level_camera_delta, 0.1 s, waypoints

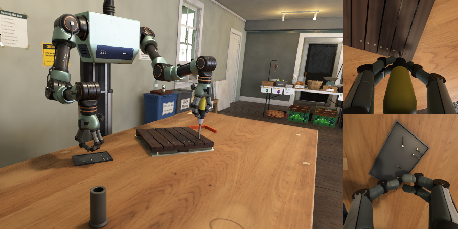R -308 358 906, -1 100 0, 92 1 -39, 5, tips 0 -11 129, 12 10 130, -12 10 130. L 152 234 1126, -2 100 3, 81 -1 58, 25, tips 0 21 146, 12 -19 146, -12 -23 146. Base. Camera 1168, 1 21 98, 100 -5 0

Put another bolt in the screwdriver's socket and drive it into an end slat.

R500500500500499500501t500500500i500500500m500500500 L500501500500500500484t500494498i500504499m500506499 B501500500
